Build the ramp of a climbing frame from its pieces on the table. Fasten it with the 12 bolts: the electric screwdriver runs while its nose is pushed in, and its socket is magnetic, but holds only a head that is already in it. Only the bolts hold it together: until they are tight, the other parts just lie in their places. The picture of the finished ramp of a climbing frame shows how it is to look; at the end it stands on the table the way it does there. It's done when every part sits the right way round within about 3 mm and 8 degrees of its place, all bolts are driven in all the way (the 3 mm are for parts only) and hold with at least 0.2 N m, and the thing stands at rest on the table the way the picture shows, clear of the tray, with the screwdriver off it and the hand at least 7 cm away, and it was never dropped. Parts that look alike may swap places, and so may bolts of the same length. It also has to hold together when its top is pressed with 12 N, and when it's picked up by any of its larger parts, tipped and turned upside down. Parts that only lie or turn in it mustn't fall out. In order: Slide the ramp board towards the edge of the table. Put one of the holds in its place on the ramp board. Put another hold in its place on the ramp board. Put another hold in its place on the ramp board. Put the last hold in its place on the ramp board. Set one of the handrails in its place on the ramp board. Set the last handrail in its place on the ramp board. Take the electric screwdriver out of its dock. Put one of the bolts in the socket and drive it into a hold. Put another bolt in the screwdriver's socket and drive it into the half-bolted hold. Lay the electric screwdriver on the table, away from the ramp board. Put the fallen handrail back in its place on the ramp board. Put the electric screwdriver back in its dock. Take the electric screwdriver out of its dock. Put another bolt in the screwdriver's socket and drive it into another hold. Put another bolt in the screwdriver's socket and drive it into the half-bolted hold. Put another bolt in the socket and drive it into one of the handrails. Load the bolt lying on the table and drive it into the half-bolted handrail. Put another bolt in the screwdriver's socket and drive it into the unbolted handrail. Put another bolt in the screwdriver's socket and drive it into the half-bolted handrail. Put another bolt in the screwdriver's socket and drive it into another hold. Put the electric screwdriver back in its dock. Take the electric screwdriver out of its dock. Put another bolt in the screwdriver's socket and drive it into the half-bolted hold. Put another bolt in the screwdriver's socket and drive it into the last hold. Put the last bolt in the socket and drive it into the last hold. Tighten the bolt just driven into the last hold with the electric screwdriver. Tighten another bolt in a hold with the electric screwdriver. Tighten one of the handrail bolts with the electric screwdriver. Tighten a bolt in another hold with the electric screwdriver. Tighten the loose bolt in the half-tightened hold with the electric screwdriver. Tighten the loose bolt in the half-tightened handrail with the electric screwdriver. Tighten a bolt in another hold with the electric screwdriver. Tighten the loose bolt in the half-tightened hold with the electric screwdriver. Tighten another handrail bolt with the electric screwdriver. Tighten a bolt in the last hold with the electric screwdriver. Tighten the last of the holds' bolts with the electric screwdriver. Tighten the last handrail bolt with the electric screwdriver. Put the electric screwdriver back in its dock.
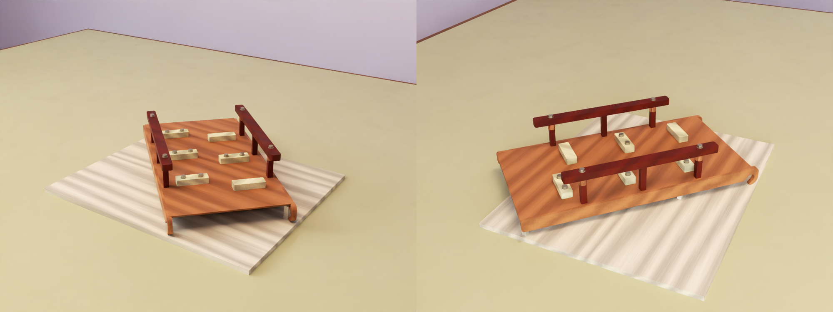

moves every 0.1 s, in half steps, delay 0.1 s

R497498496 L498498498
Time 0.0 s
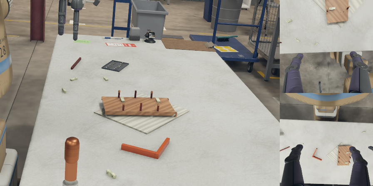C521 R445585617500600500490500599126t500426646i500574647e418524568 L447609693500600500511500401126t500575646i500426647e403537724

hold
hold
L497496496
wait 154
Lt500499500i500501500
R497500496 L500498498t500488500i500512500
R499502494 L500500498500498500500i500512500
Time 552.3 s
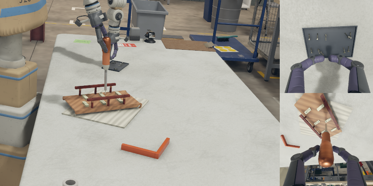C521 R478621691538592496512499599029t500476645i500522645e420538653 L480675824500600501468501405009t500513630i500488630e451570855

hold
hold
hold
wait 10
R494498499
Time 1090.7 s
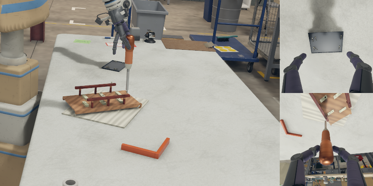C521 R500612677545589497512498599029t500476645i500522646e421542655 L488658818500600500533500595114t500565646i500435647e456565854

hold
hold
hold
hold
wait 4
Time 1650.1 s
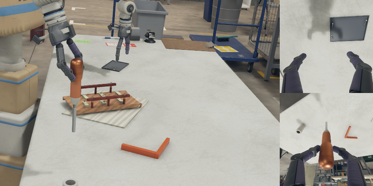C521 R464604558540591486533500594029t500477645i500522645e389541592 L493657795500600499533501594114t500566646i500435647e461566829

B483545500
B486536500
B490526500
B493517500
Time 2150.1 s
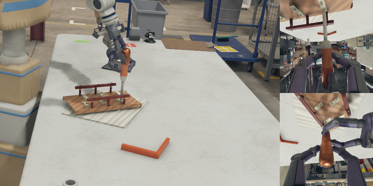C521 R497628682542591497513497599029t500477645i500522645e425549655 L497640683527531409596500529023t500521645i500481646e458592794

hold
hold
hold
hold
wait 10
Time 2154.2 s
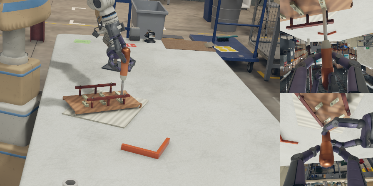C521 R497627682542591497513497599029t500477645i500522645e425549655 L497640684527531409596500529023t500521645i500481646e458591794

Lt500499500i500502500
Lt500502500i500498500
Lt500504500i500497500
Lt500508500i500492500
R498496500 Li500491500
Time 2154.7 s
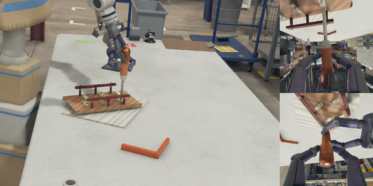C521 R497627682541591497513497599029t500477645i500522645e425548654 L497639684527531409596500529027t500523645i500479646e459591795

hold
Li500497500
Lt500507500i500493500
hold
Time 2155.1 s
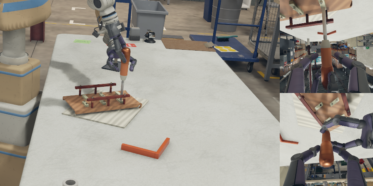C521 R497627682541591497513497599029t500477645i500522645e425548654 L497639684527531409596500529043t500530646i500470646e459591795

hold
hold
L497496505t500502500i500497500
L494496511
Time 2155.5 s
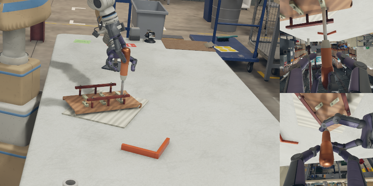C521 R497627682541591497513497599029t500477645i500522645e425548654 L497639684527531409596500529055t500536645i500464646e458591795

L490498524
L484498544e514492542
L479498559
L478498565
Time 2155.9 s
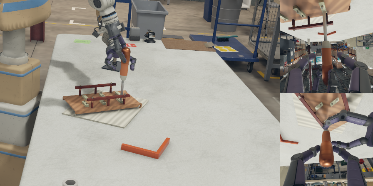C521 R497627682541591498513497599029t500477645i500522645e425548654 L496639688528531409596500529059t500538645i500462646e460591800

L480500557
L485498538
L490498520
hold
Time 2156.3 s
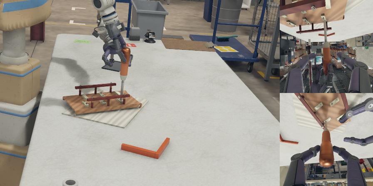C521 R497627682541591497513497599029t500477645i500522645e425548654 L492640699528531409596500529059t500538645i500462646e463590811

hold
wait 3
Rt500522491 L498496502
hold
hold
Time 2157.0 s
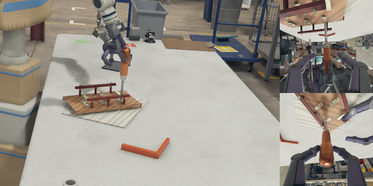C521 R497627682541591497513497599029t500477645i500522645e425548654 L492640700527531409596500529059t500538645i500462646e463590812

hold
hold
hold
hold
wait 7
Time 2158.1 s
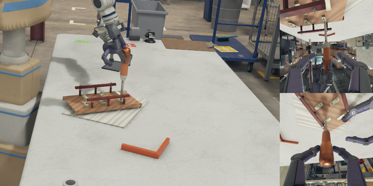C521 R497627682541591497513497599029t500477645i500522645e425548654 L492640700527531409596500529059t500538645i500462646e463590812

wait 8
R496478501
R498452500
R498446500
R496470501
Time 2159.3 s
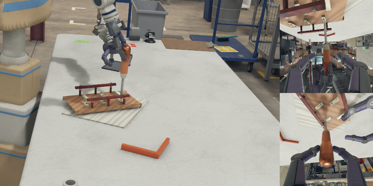C521 R497625682541591497513497599029t500477645i500522645e425546654 L492640700527531409596500529059t500538645i500462646e463590812

hold
L498498500
hold
hold
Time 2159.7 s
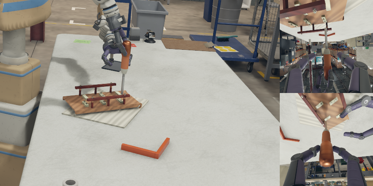C521 R497620682541591497513497599029t500477645i500522645e424545655 L492640700527531409596500529059t500538645i500462646e463590812

hold
hold
hold
hold
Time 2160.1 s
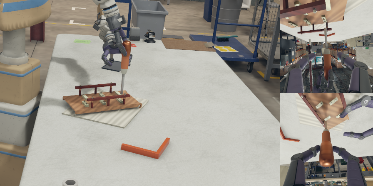C521 R497620682541591497513497599029t500477645i500522645e424545655 L492640700527531409596500529059t500538645i500462646e463590812

hold
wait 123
Ri500467484
L496496503
L496496509
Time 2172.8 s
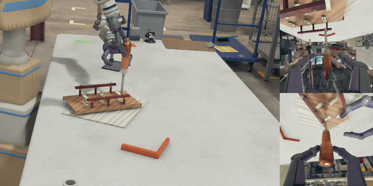C521 R497620682541591497513497599029t500477645i500522645e424545655 L492640700527531409596500529059t500538645i500462646e463590812

L492496524500502500500
L486496545500504500500
L481496561500504500500
L477496572500506500500e501486561
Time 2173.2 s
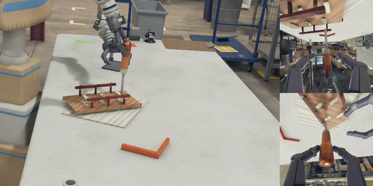C521 R497620682541591497513497599029t500477645i500522645e424545655 L491639703527531409596500528059t500538645i500462646e463589817

L479496559
L489494537
L494496513498502500500
hold
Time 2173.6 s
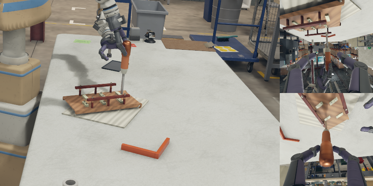C521 R497620682541591497513497599029t500477645i500522645e424545655 L487639716524531408597500525059t500538645i500462646e463587828

hold
hold
L496496501
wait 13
R494496499
R489498496503500495500
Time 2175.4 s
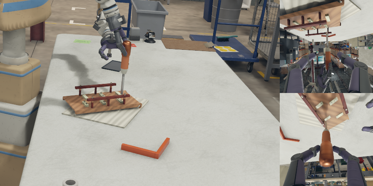C521 R497620682541591497513497599029t500477645i500522645e424545655 L487639717523531408597500525059t500538645i500462646e463587828

R474502493508500486500
R461506489512500479500
R451508487518500474500
R450510485519500472500
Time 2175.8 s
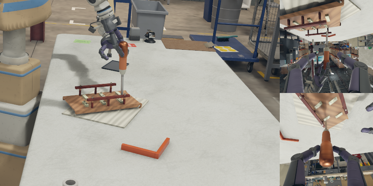C521 R493621681549587501513491599029t500477645i500522645e420547645 L487639717523531408597500525059t500538645i500462646e463587828

R451514487519502472500
R455516488517502472500
R468510492513500481500
R481504495508500490500
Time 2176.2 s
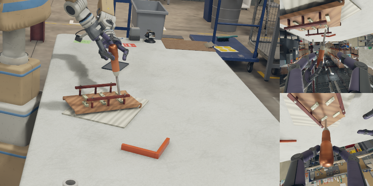C521 R484624679565575511511477597029t500477645i500522645e408555628 L487639716523531408597500525059t500538645i500462646e463587828

R492498500
hold
hold
hold
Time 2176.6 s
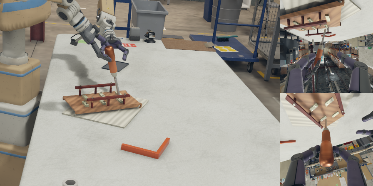C521 R482625678568572513510473596029t500477645i500522645e404558625 L487639716523531408597500525059t500538645i500462646e463587828

hold
R498496500500500498500
hold
hold
